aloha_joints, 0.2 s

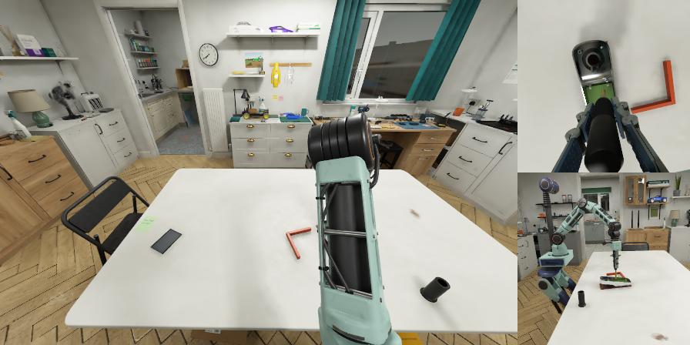R joints -5 40 -41 92 30 59 118, 521 -208 168, 0 1 -100, -28 96 1, 30. Torso joints 328. Base. Head 1 33. Camera 9 136 725, 84 1 -54, 1 -100 0
[-0.088, 0.698, -0.715, 1.608, 0.528, 1.029, 2.065, 0.22, 0.328, 0.000, 0.000, 0.000, 0.015, 0.574]

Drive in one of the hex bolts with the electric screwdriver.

[-0.102, 0.690, -0.713, 1.649, 0.532, 0.998, 2.061, 0.11, 0.328, 0.000, 0.000, 0.000, 0.015, 0.573]
